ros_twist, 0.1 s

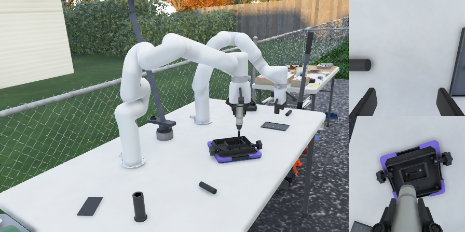R 463 31 222, 1 0 -100, -87 -49 0, 34. L 475 601 64, 0 0 -100, 1 -100 0, 88. Camera 1039 -1213 677, -59 74 -32, 80 60 -7

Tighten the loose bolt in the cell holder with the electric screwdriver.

right_twist: {linear: {x: 0.002, y: -0.001, z: 0.004}, angular: {x: 0.00, y: 0.00, z: 0.00}}
right_gripper: {position: 0.000}
left_twist: {linear: {x: 0.000, y: 0.000, z: 0.000}, angular: {x: 0.00, y: 0.00, z: 0.00}}
left_gripper: {position: 0.088}
